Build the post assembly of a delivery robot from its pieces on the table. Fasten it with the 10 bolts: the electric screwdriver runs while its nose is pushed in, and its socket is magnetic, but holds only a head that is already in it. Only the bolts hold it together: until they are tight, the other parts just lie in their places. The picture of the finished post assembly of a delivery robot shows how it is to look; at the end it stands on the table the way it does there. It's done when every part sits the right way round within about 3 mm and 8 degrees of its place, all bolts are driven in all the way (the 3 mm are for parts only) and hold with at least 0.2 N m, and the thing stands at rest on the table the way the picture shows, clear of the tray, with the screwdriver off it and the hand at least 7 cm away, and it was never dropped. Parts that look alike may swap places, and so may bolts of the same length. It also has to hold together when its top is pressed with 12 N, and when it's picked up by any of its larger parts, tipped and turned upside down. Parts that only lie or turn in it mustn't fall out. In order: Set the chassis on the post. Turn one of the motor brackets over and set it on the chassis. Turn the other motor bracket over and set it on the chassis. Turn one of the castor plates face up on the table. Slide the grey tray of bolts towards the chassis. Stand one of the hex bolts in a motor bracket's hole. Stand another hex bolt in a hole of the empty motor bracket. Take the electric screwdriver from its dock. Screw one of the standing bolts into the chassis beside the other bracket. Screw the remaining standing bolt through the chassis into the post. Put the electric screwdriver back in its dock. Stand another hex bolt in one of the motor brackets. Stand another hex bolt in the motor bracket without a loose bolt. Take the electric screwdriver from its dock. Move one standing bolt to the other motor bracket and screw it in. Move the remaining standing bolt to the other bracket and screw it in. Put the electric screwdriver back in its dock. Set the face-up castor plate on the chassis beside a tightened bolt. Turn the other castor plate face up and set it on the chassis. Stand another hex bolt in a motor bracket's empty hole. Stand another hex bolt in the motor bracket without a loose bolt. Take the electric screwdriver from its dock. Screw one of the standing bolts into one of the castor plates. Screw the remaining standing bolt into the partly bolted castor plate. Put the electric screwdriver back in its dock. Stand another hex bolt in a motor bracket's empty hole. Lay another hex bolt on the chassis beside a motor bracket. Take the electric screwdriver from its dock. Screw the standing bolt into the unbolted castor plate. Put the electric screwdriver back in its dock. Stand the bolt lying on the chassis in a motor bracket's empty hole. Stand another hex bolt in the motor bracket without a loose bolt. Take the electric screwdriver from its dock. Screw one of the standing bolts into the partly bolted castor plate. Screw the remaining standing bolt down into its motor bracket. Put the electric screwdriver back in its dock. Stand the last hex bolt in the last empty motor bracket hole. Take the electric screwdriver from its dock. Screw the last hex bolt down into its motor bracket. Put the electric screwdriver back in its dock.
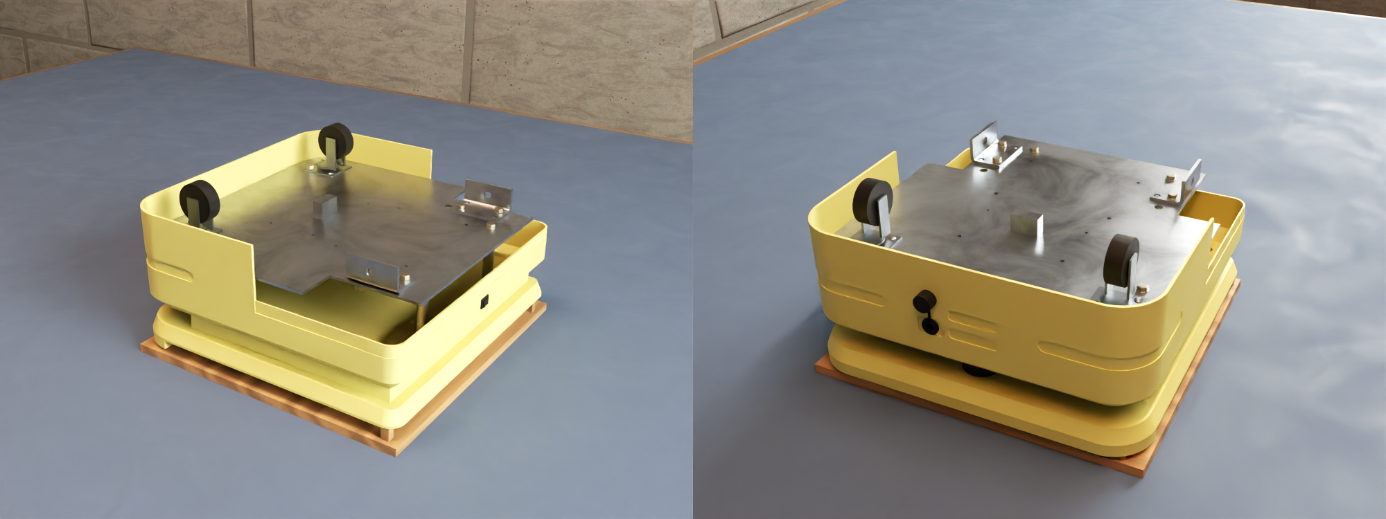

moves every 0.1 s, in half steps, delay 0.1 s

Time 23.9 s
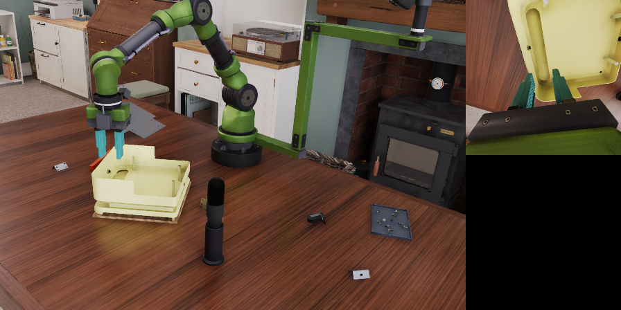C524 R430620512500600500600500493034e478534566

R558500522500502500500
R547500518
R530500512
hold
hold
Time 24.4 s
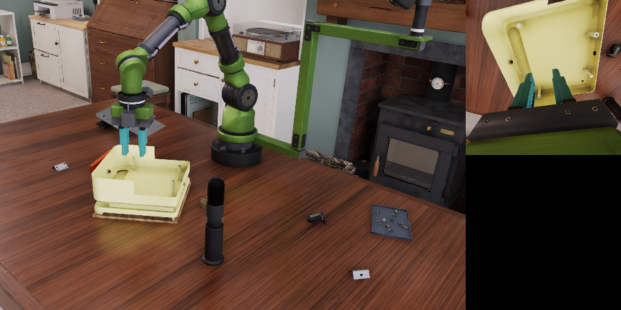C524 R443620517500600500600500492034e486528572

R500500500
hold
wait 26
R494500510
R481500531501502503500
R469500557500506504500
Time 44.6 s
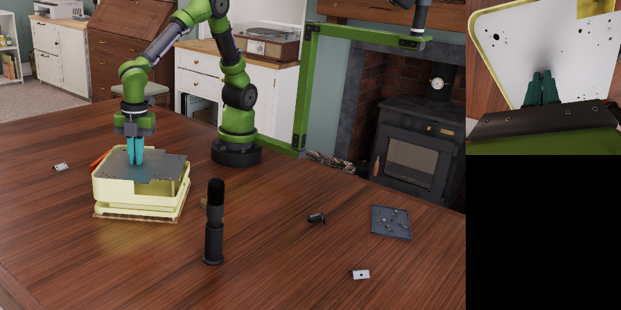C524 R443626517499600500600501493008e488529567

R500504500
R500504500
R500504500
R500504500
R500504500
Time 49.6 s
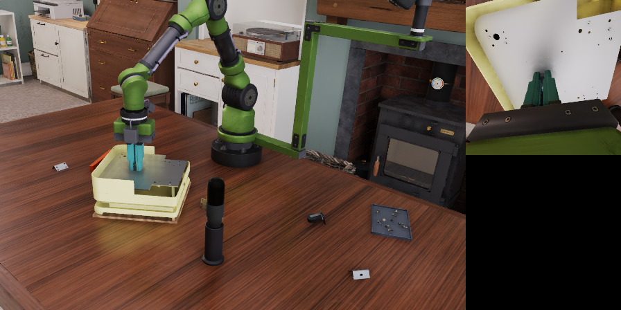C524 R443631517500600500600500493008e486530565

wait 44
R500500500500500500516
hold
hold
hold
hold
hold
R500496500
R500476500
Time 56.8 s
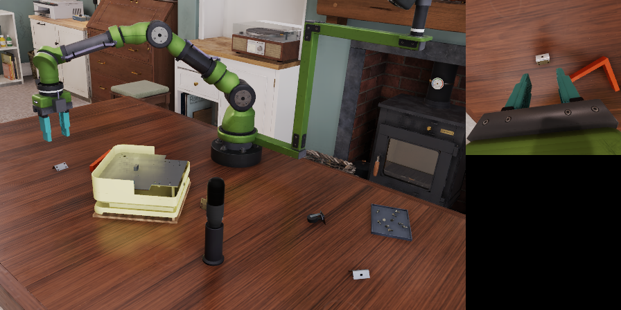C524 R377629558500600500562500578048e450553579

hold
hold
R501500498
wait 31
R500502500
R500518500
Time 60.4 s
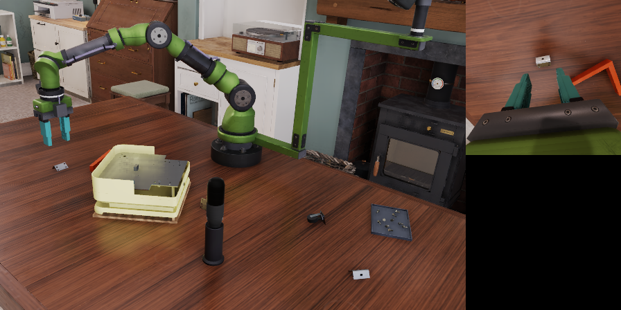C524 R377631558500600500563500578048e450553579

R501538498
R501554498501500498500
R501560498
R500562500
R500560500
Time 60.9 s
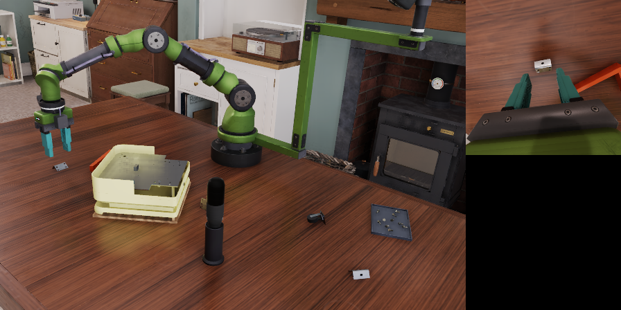C524 R377641557501600501563499578048e447557578

R502548501
R500532500
R500516500
hold
hold
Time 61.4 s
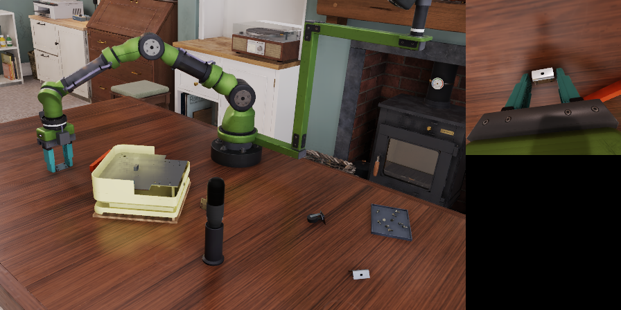C524 R378652557501600501563499578048e444562578

R500500500500498500500
hold
hold
Re498500510
hold
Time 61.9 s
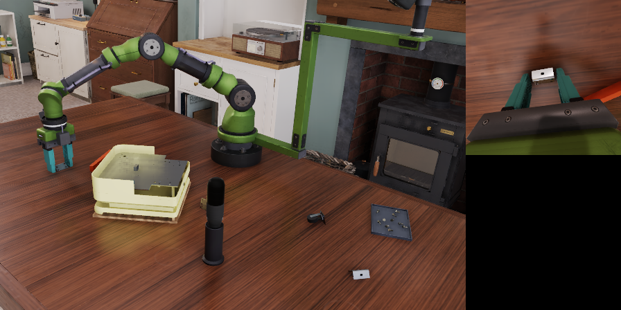C524 R378652557501600501562499579048e444561578

hold
R500500500
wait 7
R500500500500500500460
R500500500500500500460
R500500500500500500460
R500500500500500500460
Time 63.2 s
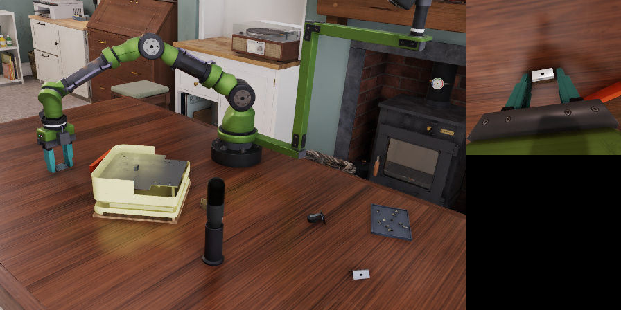C524 R378652557501600501562499579045e444562579

R500500500500500500490
R500500500500500500490
R500500500500500500490
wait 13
R500498500
R500484500
R500466500
R498466499500508500500
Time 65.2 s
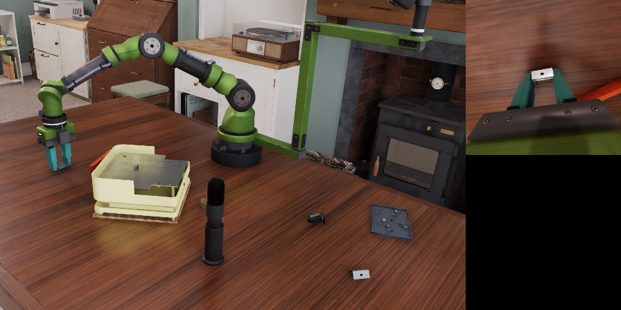C524 R378650557500600501562499579036e444561579

R500480500500516500500
R500490500500524500500
R500492500500530500500
R497490501500534500500
R499490502500534500500
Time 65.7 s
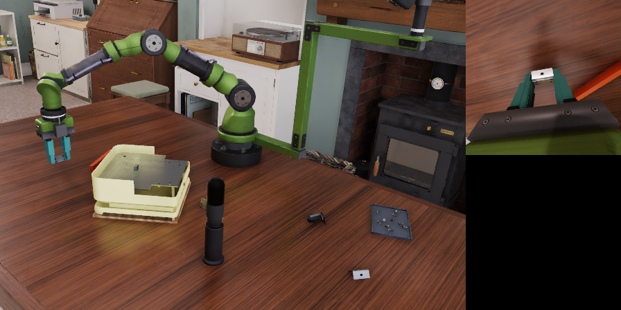C524 R377646557501600500576499565036e446559579

R500492500499534502500
R500494500500534500500
R497496501500528500500
R497500501500524500500
R500510500500514500500
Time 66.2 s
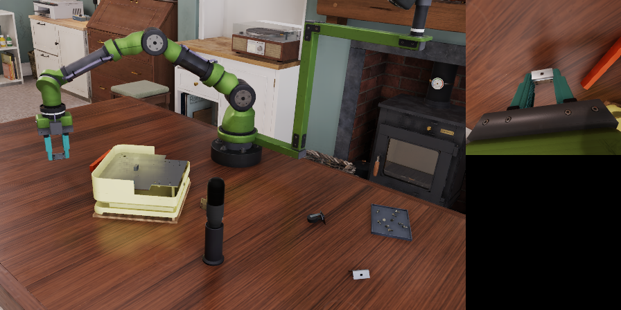C524 R377644558500600500591500540036e447558577

R500520500500506500500
R502518501
hold
R500500500
hold
hold
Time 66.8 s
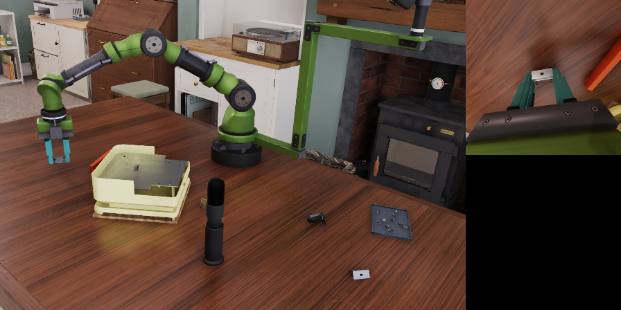C524 R377647558500600500593500536036e446559577

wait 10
R500502500
R500506500
R500510500
R501512498
R501512498
R500512500
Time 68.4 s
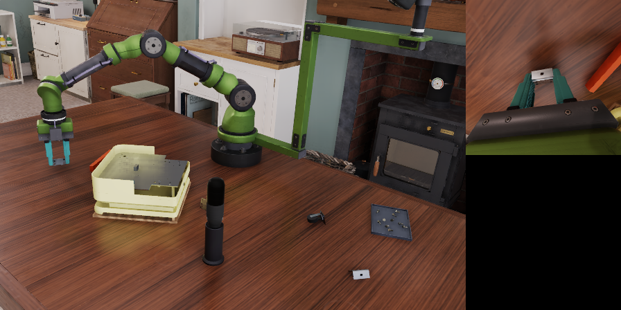C524 R377649558500600500593500536036e446560577

R500512500
R500512500
R500510500
R500508500
R500506500
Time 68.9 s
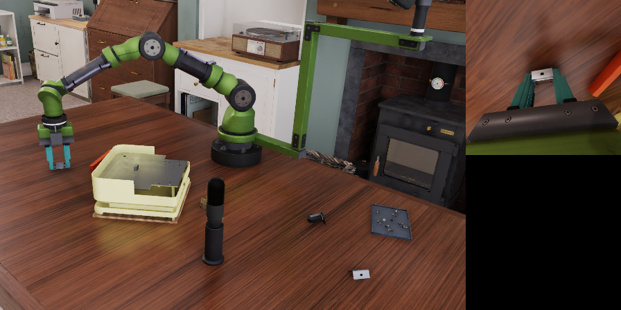C524 R377652558500600500593500536036e445561577

R500504500
R500504500
R500506500
R500500500
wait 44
R500500500500500500514
R500500500500500500508
hold
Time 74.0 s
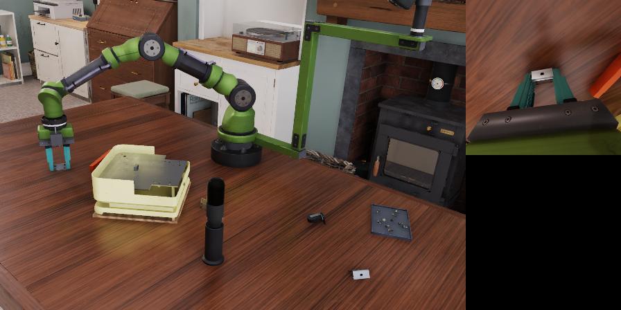C524 R377652558500600500593500536036e445561577

hold
hold
hold
R500496500
R500478500
R500458500498500499500
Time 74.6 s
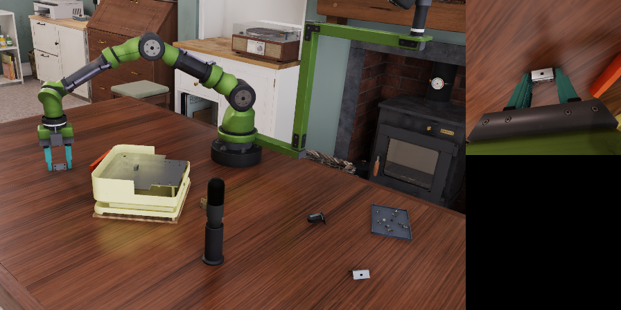C524 R377651558500600500593500536044e445561577

R496440505489500496500
R495430513479500492500
R491428522474500490500
R488432530472500489504
R488440532472500489500
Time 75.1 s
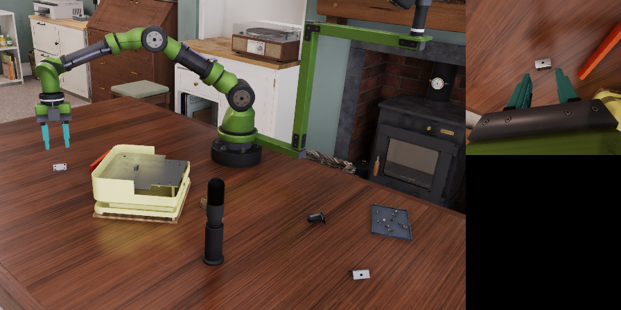C524 R375633562507598482593500536044e446557586

R489452528476500491500
R493480517482500491500
R498506506488500493500
R501522496493500497500
R503524493
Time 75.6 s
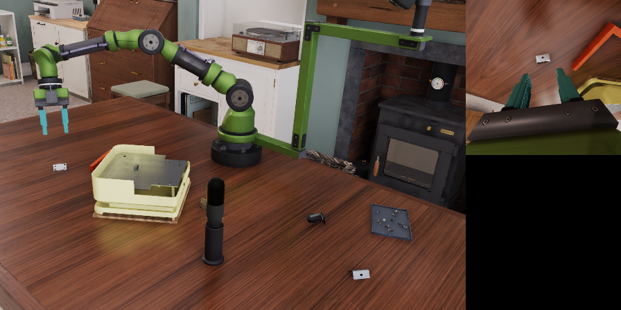C524 R374628566513594468593499536048e443561592

R502516494
hold
hold
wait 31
R501508496
R504524491
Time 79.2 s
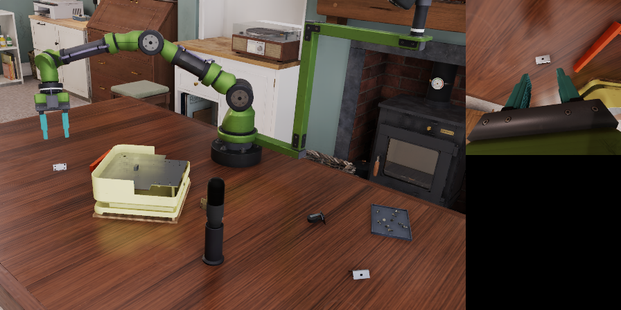C524 R374631565513594468593500536048e443561592

R506542485
R507554481
R508558479
R508558479
R507552481
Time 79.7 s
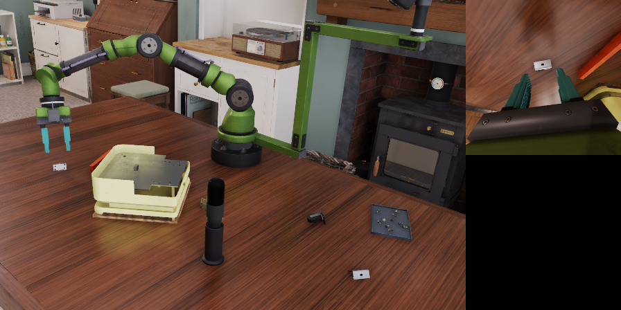C524 R376642561513594467593500536048e442564591

R506540485
R503524493
R501512496
hold
hold
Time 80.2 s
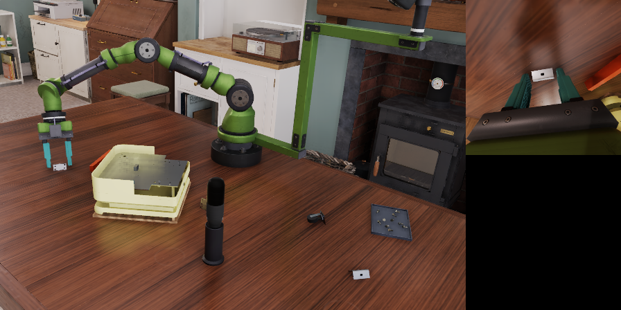C524 R377651558513594468593500536048e440567590

hold
Re499500508
hold
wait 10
R500500500500500500460
R500500500500500500460
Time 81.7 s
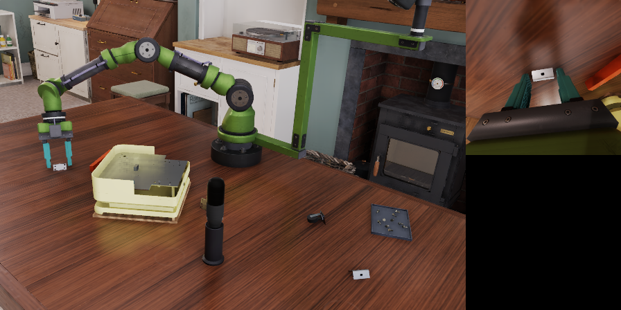C524 R377651558512594467593500536048e440567591

R500500500500500500460
R500500500500500500460
R500500500500500500490
R500500500500500500490
R500500500500500500490
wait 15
R500498500
R500482500
R499464502502500501500
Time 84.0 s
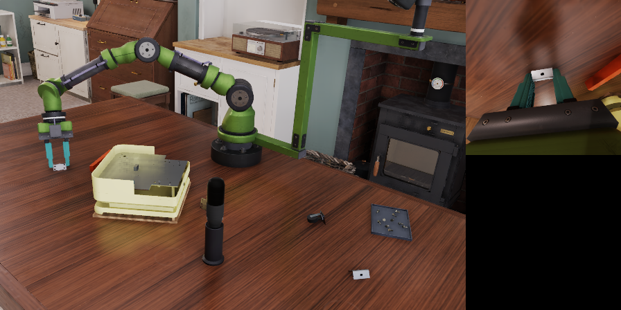C524 R377651558513594467593500536036e440567591

R499464504511500504500
R499478504521500508500
R499486504528500511500
R498486506534498513500
R499484504537498514500
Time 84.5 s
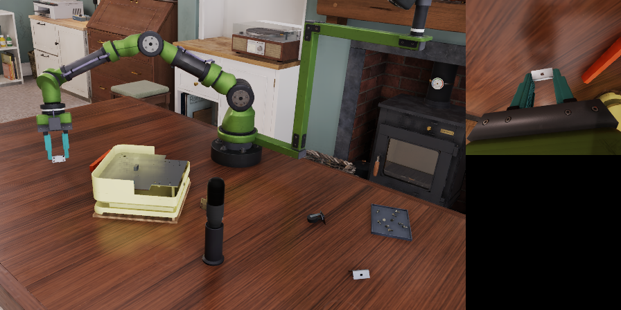C524 R377644558508598480593500536036e443561586

R499484504537500514500
R499484502535500514500
R500486500535500514500
R501486498535500514500
R501486496537500514500
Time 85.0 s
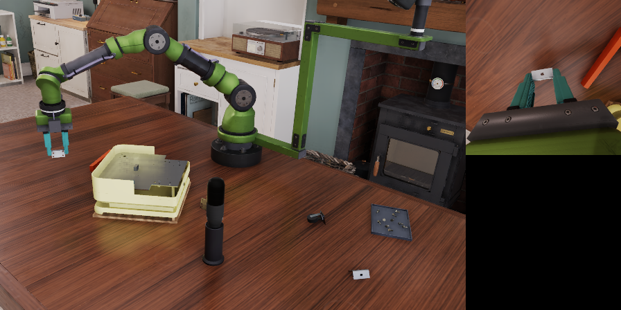C524 R376640559495599513593500536036e449556573

R504490495537500514500
R505494493535500514500
R503496493535500514500
R503498493535500514500
R502504494535500514500
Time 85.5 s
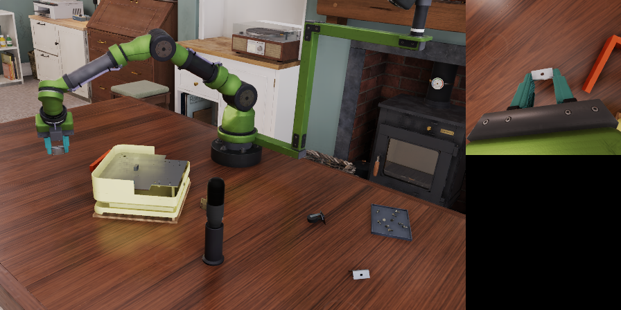C524 R377637558483588544593500536036e454558559

R501506496537500514500
R501506496537500514500
R501508496535500514500
R501508498535500514500
R500508500535500514500
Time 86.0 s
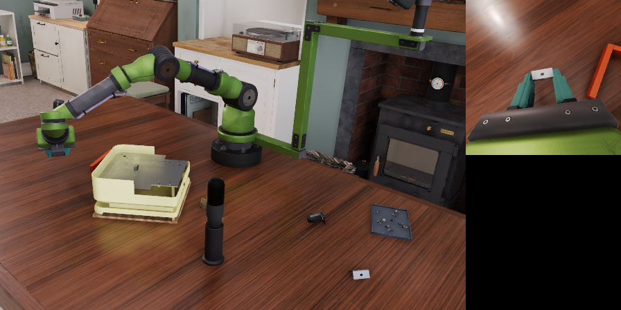C524 R378639556473566570593500536036e457568546

R499508502534500513500
R499508502528500511500
R499514502519500507500
R500522500509500504500
R499518502
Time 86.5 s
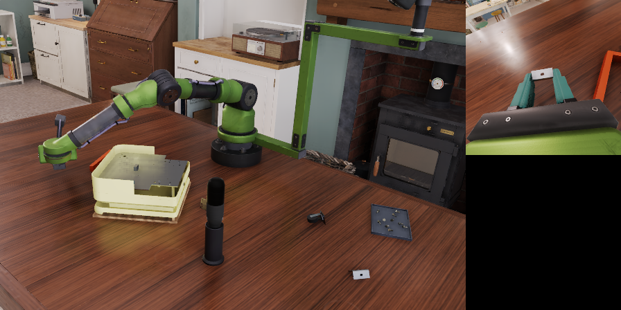C524 R378641557467542585593500536036e459582538

hold
hold
hold
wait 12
R500504500
R501508498
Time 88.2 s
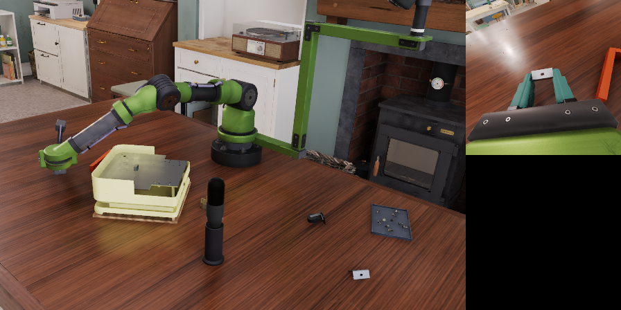C524 R377644557467541585593500536036e459584537

R501510498
R500510500
R500510500
R500508500
R500508500
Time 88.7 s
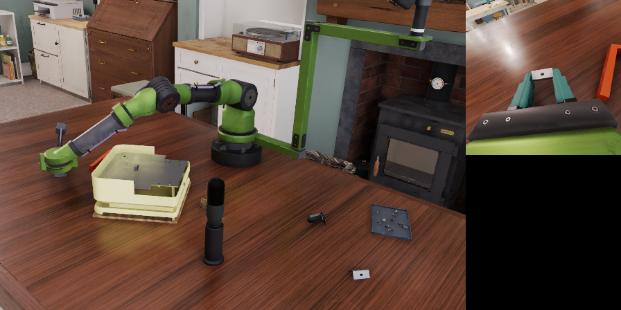C524 R378646557467540585593500536036e458586537

R500510500
R500510500
R500510500502500501500
R500508500
R500506500
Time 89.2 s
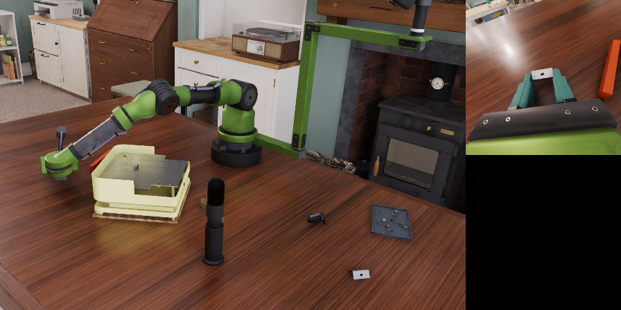C524 R378649557467540585593500536036e458588537

R500506500
R500508500
hold
R500500500
hold
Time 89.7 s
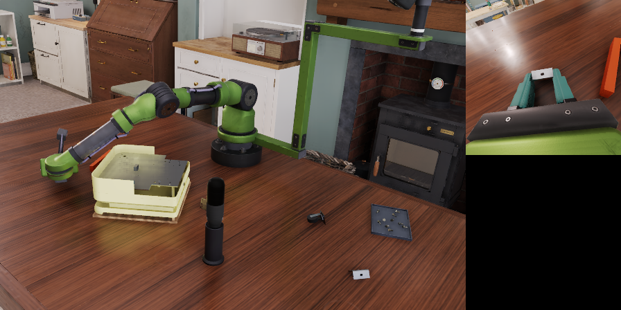C524 R378649557467539586593500536036e458589537

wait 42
R500500500500500500514
R500500500500500500508
hold
hold
hold
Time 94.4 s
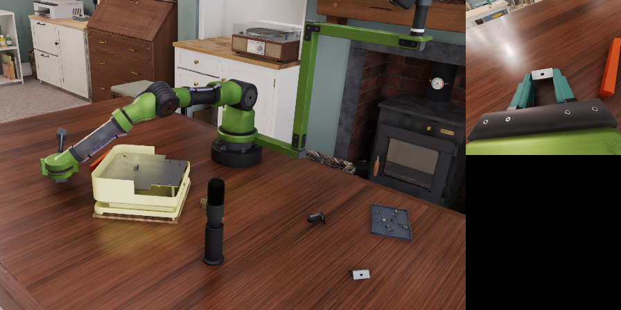C524 R378649557467540586593500536043e458589537

hold
hold
R503488493
R508468479
R509460476496500499500
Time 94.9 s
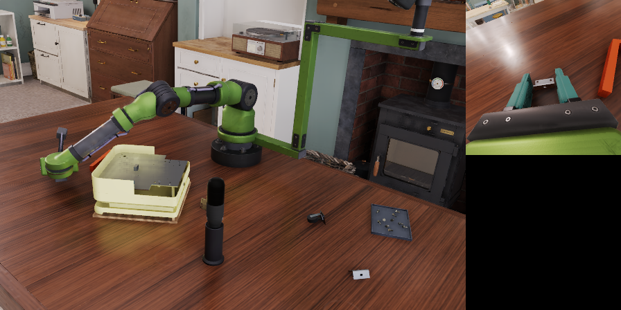C524 R378648556467540586593500536044e458588537

R507468481487500495500
R504478489476500491500
R502478494468502488504
R501478498466500487500
R499478502465500486500
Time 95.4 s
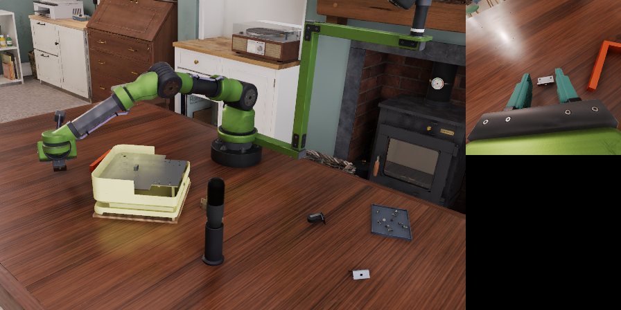C524 R379639552471560575593500536044e459573541

R499478504463500486500
R499478504463500486500
R499478504465500486500
R499478504465500486500
R499478504465500486500
